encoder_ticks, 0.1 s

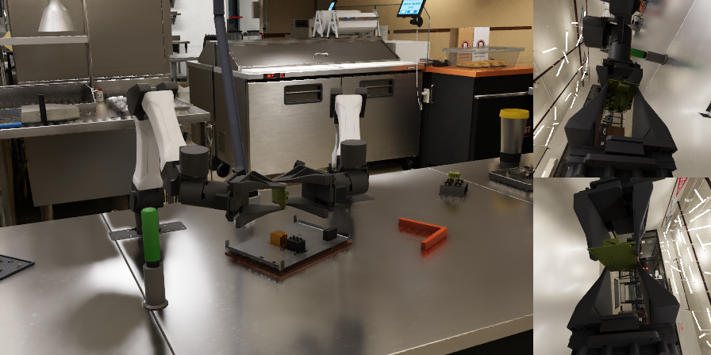R joints 5 15 125 -44 43 84, 492 -108 949, 61 79 -7, 2 7 100, 44. L joints 28 36 99 -45 36 91, 450 -94 949, 13 -99 0, -1 0 -100, 44. Camera 1538 -589 1307, -89 38 -26, 40 92 -2
2103,2219,3471,1548,2532,3002,44,2368,2458,3171,1540,2455,3080,44

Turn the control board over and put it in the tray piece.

2103,2219,3471,1548,2532,3002,56,2368,2458,3171,1540,2455,3080,34
